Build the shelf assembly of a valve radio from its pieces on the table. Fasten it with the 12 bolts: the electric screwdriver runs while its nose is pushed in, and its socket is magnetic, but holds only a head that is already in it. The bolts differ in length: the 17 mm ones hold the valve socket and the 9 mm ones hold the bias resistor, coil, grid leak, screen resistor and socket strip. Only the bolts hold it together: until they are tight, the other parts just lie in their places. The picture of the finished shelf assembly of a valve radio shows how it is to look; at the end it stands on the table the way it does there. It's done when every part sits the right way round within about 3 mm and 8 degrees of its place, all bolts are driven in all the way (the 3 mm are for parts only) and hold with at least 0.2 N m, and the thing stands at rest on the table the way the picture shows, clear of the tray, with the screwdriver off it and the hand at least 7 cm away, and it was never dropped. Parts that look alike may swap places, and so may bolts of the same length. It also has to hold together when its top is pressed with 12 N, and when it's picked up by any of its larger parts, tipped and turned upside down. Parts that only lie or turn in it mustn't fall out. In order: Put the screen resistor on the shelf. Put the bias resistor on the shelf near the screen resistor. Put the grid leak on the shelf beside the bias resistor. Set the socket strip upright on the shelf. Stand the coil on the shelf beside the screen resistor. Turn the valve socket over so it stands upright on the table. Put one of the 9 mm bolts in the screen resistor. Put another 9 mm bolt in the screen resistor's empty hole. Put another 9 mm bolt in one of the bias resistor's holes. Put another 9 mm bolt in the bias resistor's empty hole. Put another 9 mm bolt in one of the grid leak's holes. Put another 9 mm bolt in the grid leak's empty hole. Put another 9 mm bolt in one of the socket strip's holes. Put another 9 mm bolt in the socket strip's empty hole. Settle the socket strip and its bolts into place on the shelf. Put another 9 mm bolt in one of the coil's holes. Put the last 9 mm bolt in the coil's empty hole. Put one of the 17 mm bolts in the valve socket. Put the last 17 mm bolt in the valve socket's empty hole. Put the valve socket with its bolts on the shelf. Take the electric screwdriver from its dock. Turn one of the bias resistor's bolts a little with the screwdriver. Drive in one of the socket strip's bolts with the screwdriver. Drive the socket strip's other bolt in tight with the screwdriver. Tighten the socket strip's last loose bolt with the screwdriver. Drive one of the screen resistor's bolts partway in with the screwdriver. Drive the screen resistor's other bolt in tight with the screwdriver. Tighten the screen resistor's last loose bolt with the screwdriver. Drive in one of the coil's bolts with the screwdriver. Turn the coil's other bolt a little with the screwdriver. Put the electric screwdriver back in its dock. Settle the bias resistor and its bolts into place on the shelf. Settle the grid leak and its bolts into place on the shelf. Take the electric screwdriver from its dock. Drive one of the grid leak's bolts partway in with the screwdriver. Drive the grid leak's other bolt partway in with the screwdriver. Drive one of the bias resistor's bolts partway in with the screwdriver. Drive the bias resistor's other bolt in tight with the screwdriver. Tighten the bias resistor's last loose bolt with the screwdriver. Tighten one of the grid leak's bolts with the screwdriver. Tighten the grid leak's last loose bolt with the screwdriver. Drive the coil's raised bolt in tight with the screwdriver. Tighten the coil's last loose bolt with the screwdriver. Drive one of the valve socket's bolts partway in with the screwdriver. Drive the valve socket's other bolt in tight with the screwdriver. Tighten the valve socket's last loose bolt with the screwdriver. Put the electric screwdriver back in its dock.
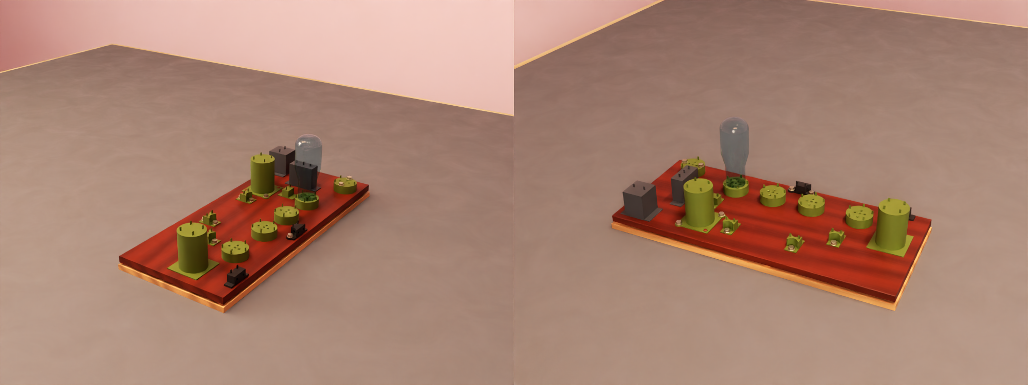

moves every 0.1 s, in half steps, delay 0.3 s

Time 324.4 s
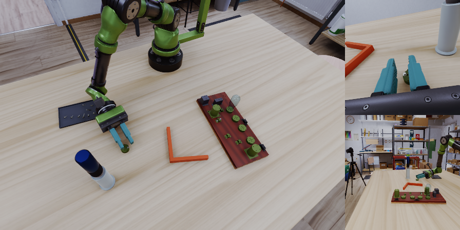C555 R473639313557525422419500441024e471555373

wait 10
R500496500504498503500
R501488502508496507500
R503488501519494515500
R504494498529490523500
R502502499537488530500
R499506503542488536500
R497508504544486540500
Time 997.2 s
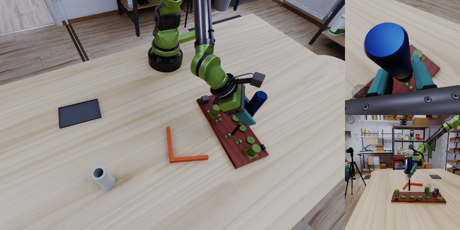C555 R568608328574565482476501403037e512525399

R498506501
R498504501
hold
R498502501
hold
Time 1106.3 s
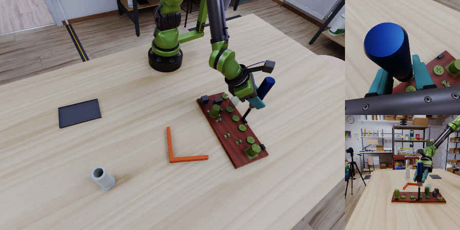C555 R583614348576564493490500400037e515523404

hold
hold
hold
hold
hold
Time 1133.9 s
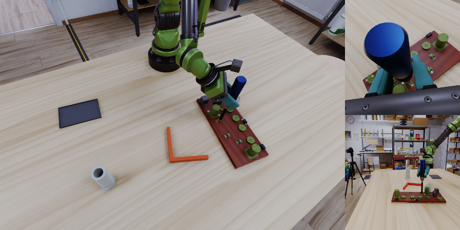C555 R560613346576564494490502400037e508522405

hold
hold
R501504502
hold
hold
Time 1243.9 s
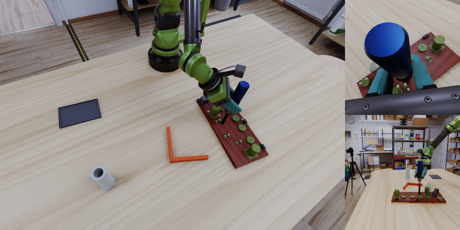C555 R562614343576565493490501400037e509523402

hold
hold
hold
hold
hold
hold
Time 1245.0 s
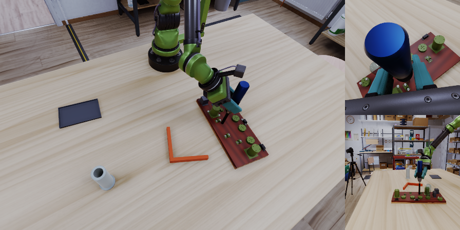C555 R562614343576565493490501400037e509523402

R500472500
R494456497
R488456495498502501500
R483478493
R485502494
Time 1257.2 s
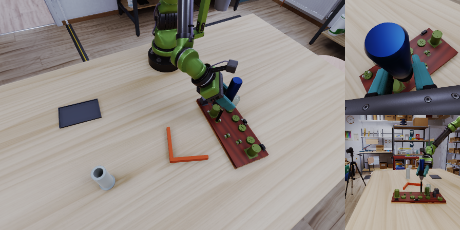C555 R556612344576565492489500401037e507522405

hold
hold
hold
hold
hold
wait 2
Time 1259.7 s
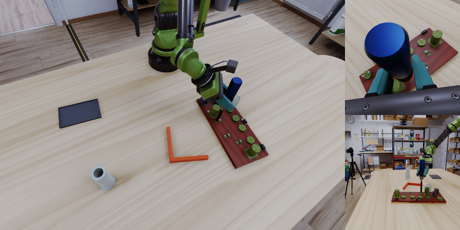C555 R556613344576565492489500401037e507522405

R503498501
hold
hold
R500500500
hold
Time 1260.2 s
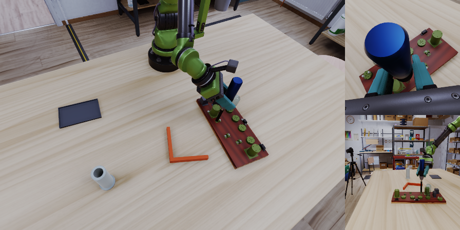C555 R557612344575565492489500401037e507521406

hold
R500502500
R500504500
R500506500
hold
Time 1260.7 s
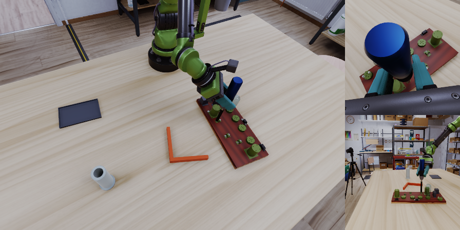C555 R557612344575565492489500401037e507522405

hold
hold
hold
hold
hold
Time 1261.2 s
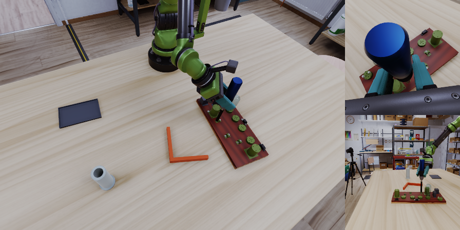C555 R557613344576565492489500401037e507522405

hold
R500506500
R500508500
R500508500
R502508499
R502508499
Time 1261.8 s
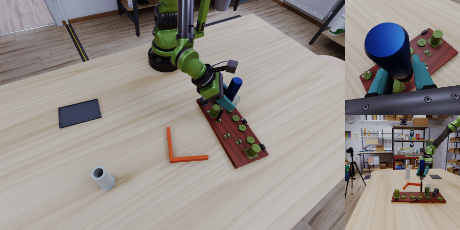C555 R557613344576565492489500401037e507522405

hold
hold
hold
hold
hold
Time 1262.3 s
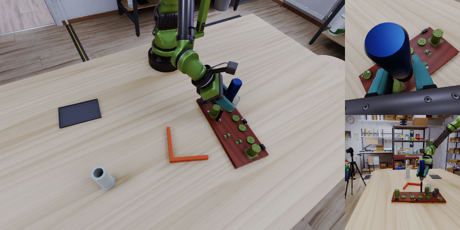C555 R557614344575565492489501401037e508522404

hold
hold
hold
hold
hold
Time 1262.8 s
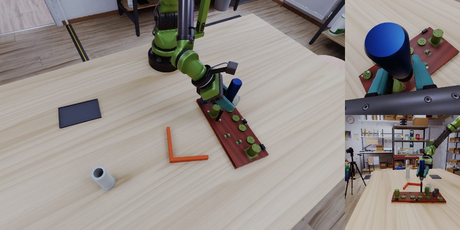C555 R557614344575565492489501401037e508522404

hold
hold
hold
R500500500
R500498500
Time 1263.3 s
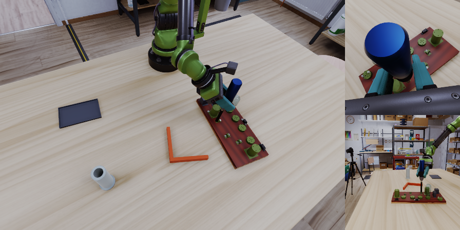C555 R557614344575565492489501401037e508522404

R500498500
hold
hold
hold
hold
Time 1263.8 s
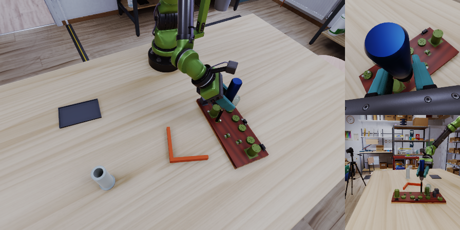C555 R557613344575565492489500401037e507522405

hold
hold
hold
hold
hold
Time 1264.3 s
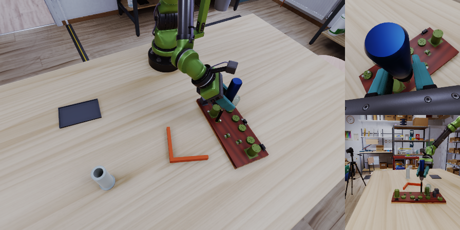C555 R557613344575565492489500401037e507522405

hold
hold
hold
hold
hold
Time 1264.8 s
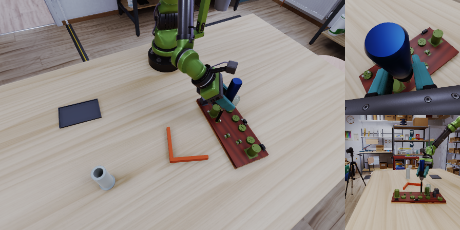C555 R557613344575565492489500401037e507522405

hold
hold
hold
hold
hold
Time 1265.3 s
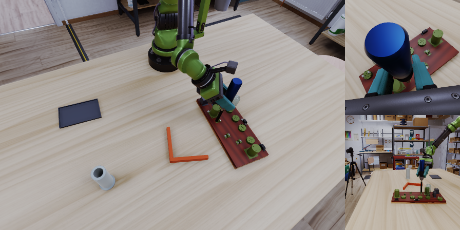C555 R557613344575565492489500401037e507522405

hold
hold
hold
hold
hold
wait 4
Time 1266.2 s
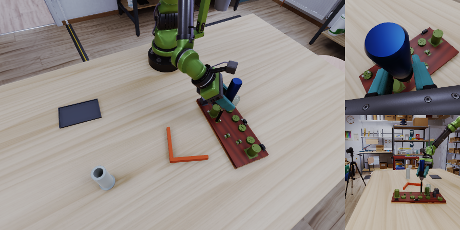C555 R557613344575565492489500401037e507522405

hold
hold
hold
R500492500
R502480499
R505464497
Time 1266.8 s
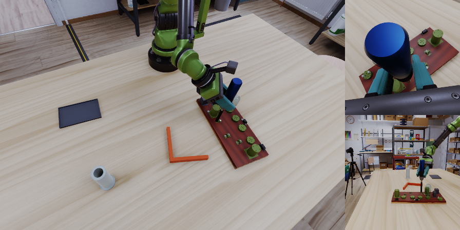C555 R557613344575565492489500401037e507522405

R513458495
R519468494498498501500
R521492493
R516508496499500498500
R508506498
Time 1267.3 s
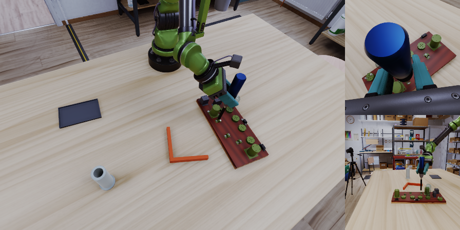C555 R558607344575565492489500401037e507520408

hold
R500498500
hold
hold
hold
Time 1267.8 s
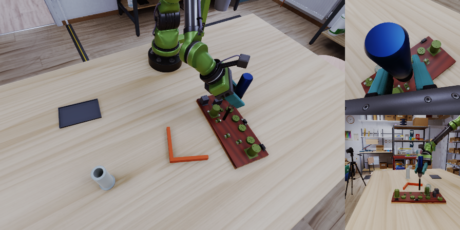C555 R561607343576565492490499401037e508521407

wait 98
R500500500
R500506500
R503510501
R503514501
R503516501
R500516500
R500512500
R500510500
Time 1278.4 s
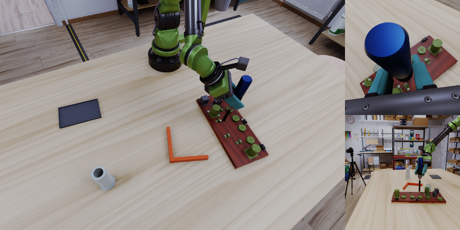C555 R562610343576565492490499401037e508521406

R499508503
R499506503
R497502504
hold
R496498502
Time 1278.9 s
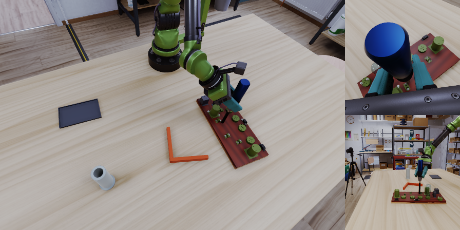C555 R562613343576565492490499401037e509522404

R496500502
R497500504
hold
hold
hold
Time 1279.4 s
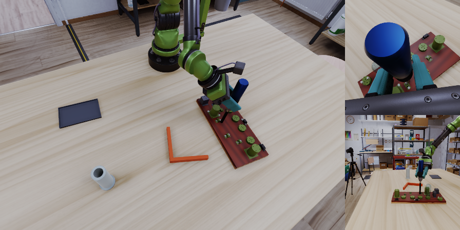C555 R561613344576565492490499401037e509522404

hold
hold
hold
hold
hold
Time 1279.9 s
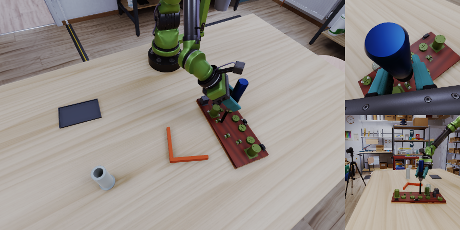C555 R561613344576565492490499401037e509522404

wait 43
R500498500
R499496498
R501492497
R502490499
R502486499
R502488499
R502492499
hold
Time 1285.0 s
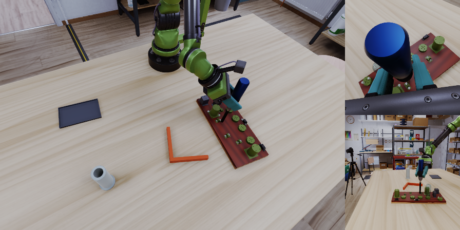C555 R562612344576565492490499401037e509522405

hold
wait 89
R496500505
R493502508
R494502510
R496500509
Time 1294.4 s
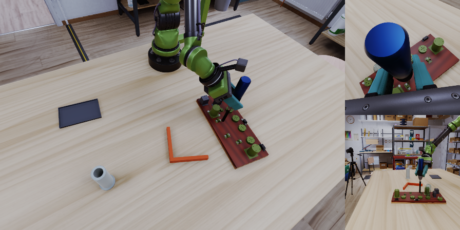C555 R562611344576565492490499401037e509522406

R497502506
R496502502
hold
R500500500
R500502500
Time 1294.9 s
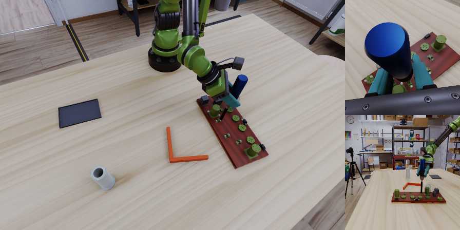C555 R560612346576565492490499401037e508521407

R499502498
R499502498
hold
hold
hold
hold
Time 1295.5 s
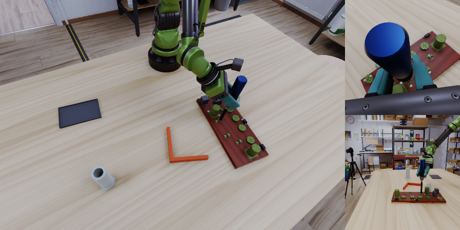C555 R560612346576565492490499401037e508521406

hold
R499502503
hold
hold
R501502502
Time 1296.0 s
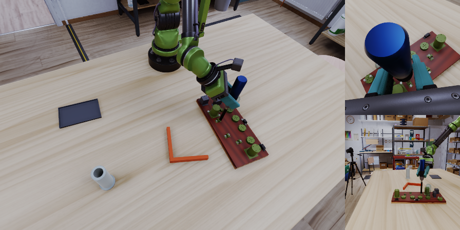C555 R560612346576565492490499401037e508521406

R499502503
hold
R499504503
hold
hold
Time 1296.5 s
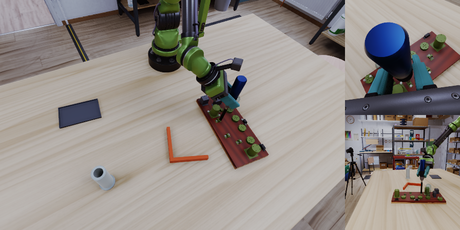C555 R560612346576565491490498401037e508521406

R500504500
hold
R501506502
hold
hold
